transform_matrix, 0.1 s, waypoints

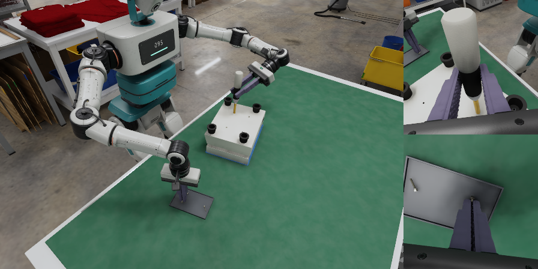R 538 -322 15, 0 2 -100, -91 -42 0, 2. L 463 138 219, -38 -81 -45, -90 43 0, 29. Base. Camera 916 -694 840, -45 58 -68, 79 61 0
right matrix: 0.425 -0.905 -0.004 0.538 -0.905 -0.425 0.017 -0.322 -0.017 -0.003 -1.000 0.015; gripper: 0.002
left matrix: -0.196 -0.903 -0.383 0.463 -0.406 0.430 -0.806 0.138 0.892 -0.002 -0.451 0.219; gripper: 0.029
base: 0.000 0.000 0.000

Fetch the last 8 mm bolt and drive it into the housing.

right matrix: 0.420 -0.908 -0.007 0.538 -0.907 -0.420 0.018 -0.321 -0.019 -0.001 -1.000 0.024; gripper: 0.000
left matrix: -0.194 -0.903 -0.383 0.463 -0.411 0.429 -0.804 0.138 0.890 0.001 -0.455 0.227; gripper: 0.000
